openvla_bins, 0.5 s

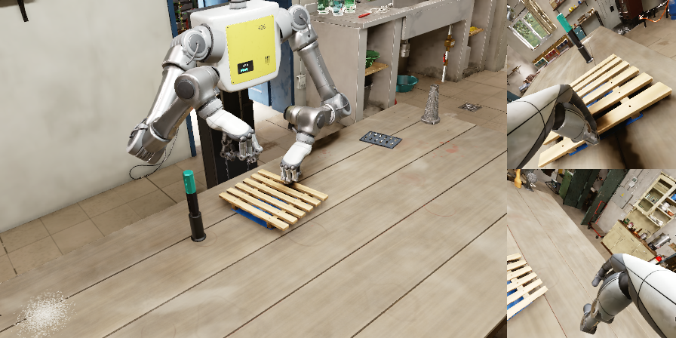R -32 -22 1193, 8 86 50, 89 17 -43, 23, tips 15 24 122, 17 78 123, 6 47 80, -11 43 71. L 132 48 1576, 6 86 50, 64 -42 65, 0, tips 19 -47 121, 20 -54 122, 7 -47 70, -11 -45 62. Base. Camera 876, -7 -86 -50

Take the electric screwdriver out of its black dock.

128 128 128 128 128 128 56 128 128 128 128 128 128 128 128 128 128 128 128 127 121 124 128 128 128 0 128 128 128 128 128 128 128 127 127 128 128 127 128 128 128
